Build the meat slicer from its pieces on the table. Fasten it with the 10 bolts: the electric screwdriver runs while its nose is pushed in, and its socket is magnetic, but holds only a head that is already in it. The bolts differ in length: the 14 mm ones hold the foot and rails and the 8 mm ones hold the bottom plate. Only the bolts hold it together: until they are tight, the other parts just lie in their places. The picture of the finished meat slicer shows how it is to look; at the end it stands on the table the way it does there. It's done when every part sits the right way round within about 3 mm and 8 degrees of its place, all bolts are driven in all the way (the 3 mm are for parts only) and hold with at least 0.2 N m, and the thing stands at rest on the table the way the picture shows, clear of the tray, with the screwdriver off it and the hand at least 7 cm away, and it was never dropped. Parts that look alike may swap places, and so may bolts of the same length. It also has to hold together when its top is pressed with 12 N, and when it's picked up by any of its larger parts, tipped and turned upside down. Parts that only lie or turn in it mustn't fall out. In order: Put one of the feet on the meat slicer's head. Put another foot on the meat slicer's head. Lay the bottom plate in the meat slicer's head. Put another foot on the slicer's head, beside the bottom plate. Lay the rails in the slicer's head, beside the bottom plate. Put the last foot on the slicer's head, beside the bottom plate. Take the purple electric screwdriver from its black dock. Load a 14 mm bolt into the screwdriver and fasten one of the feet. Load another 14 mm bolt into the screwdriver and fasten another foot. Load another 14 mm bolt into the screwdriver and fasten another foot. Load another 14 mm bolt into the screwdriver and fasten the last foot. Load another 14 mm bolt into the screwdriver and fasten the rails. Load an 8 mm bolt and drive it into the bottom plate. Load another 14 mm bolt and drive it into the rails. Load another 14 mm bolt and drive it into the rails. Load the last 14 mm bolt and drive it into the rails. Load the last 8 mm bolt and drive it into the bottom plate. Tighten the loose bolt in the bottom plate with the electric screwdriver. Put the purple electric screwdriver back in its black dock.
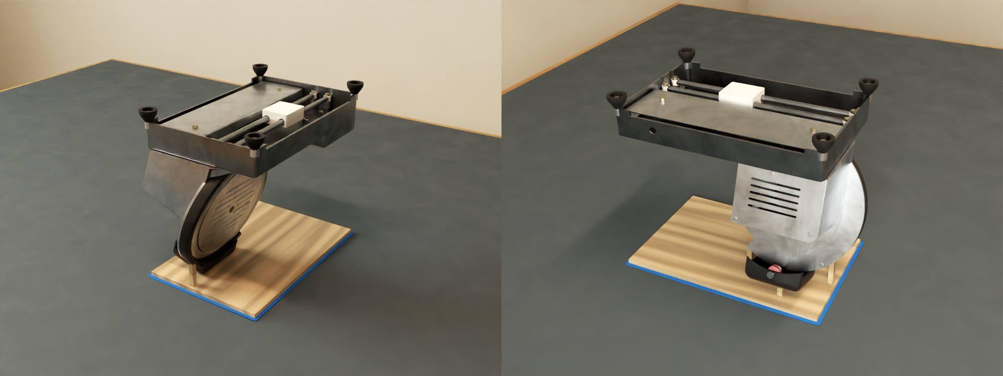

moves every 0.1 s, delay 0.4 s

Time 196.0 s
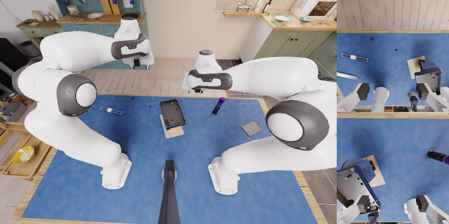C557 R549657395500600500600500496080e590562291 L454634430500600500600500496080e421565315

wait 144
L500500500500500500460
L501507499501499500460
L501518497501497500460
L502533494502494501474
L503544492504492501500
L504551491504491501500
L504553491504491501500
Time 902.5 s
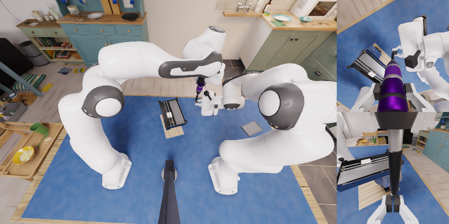C557 R551671384406528520521500598003e593563299 L551627384501600501589500454036e447575323

L500501499
hold
L500501500
L500501500
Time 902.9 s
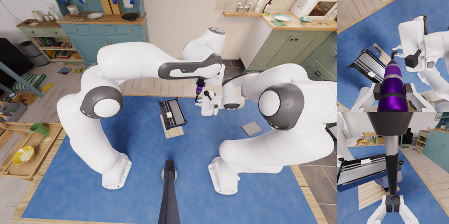C557 R551671384406528520521500598003e593563299 L551628384501600502589500454036e446575323

L500503500
L500503500
L500503500
L500503500
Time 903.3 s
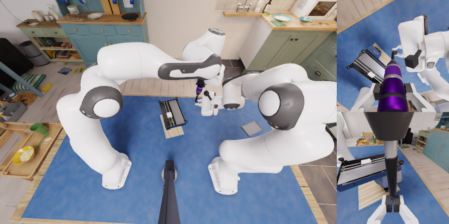C557 R551671384406528520521500598003e593563299 L551629384501600502589500454036e446574322

L500503500
L500503500
L500503500
hold
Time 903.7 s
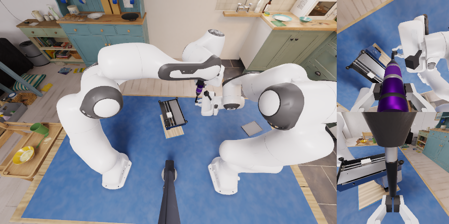C557 R551671384406528520521501598003e593563299 L551630383501600502589500454036e446574323

L500501500
L500500500
L500499500
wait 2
R500500500
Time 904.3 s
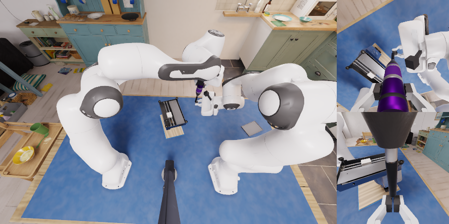C557 R551671384406528520521500598003e593563299 L551630384501600502589500454036e446574323

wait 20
R500500500500500500519
hold
hold
hold
R505500499 L499492499
R514500497 L497483497
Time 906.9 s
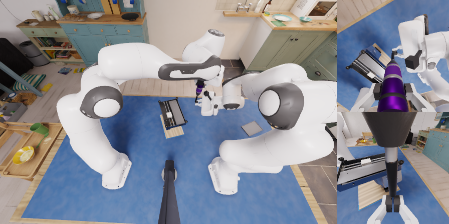C557 R551671384406528520521500598003e593563300 L551630384501600502589500454036e446574323

R523500495 L490477489
R529500494 L479479477
R532500494 L471486467
R532500493 L467494463
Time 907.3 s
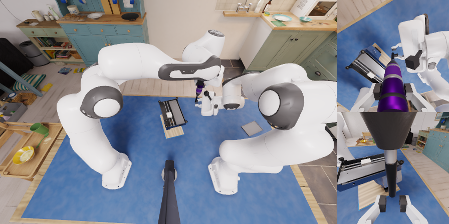C557 R551671384406528520521500598022e593563299 L550630383500600502589500454036e446574322

R532500493 L464501463
R532500493 L464503462
R530500494 L465507462
R525500495 L467513464
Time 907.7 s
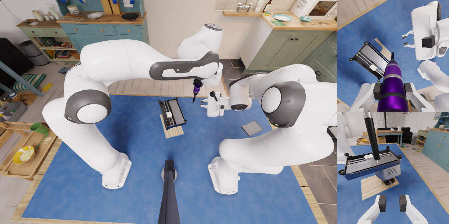C557 R563671381406528521522500598022e595563298 L543622375501600502589500454036e439568313

R517500497 L473521472
R508500499 L483527482
L492528491
L497523496
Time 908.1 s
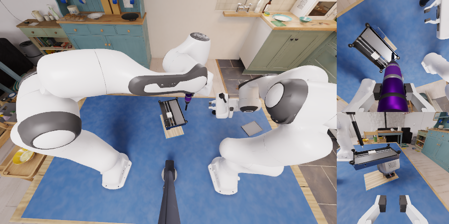C557 R576671379406528521522500598022e598563298 L528624359501600502589500454036e426563294

R500500500 L499515499
hold
hold
hold
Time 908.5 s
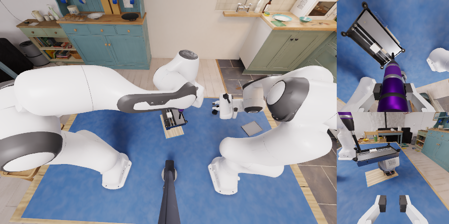C557 R580671378406528520521501598022e600563298 L520634351501600502589500454036e420562286

hold
hold
hold
hold
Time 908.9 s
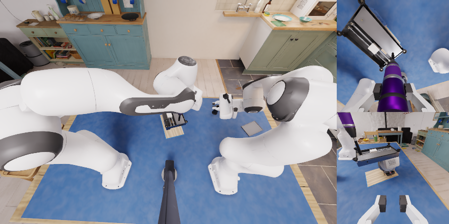C557 R580671378406528520521501598022e600563298 L520638351501600502589500454036e421562286

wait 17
L500500501
L500501501499500500500
L500501501
L500501501
L500501500
L500502500
hold
L500500500
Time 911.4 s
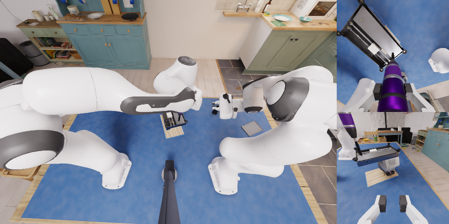C557 R580671378406528520521501598022e600563298 L520639351501600501589500454036e421562286

hold
hold
hold
hold
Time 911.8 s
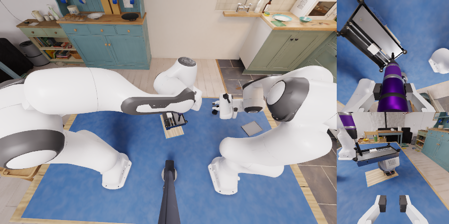C557 R580671378406528520521501598022e600563298 L520640351501600501589500454036e421562287

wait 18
L501500500
L501500501499500501500
L501501501
L500501500
hold
hold
hold
hold
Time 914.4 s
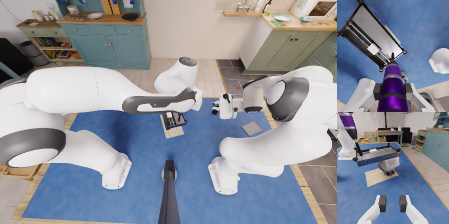C557 R580671378406528520521501598022e599563298 L520640351500600500589500454036e422562288

hold
hold
hold
hold
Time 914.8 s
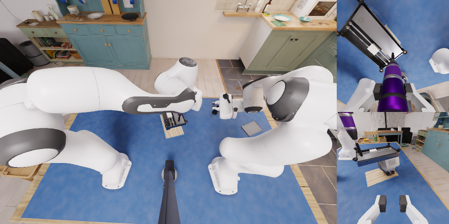C557 R580671378406528520521501598022e600563298 L520641351500600501589501454036e422562288

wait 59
L500500500
L500501500500500500500
L500503500
L500504500
L500505500
hold
hold
